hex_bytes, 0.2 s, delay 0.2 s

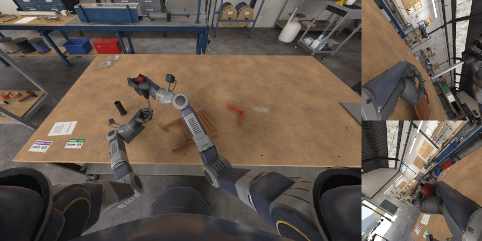R -222 328 398, -97 -3 -24, -23 -7 97, 0, tips 35 65 102, 20 39 67, 6 37 67, -9 32 63, -22 31 60. L -152 530 414, 98 -20 0, 0 0 -100, 0, tips 18 -42 106, 19 -54 108, 6 -45 63, -10 -43 56, -22 -42 51. Base. Head 0 55. Camera 698, 0 82 57, 100 0 0

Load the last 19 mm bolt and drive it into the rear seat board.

7B87F77F4800800800FFF8008008008008008007FC8007F3800800800800800800800800800800800800FFF800800800800800800800800800800800800800800800800800800800800
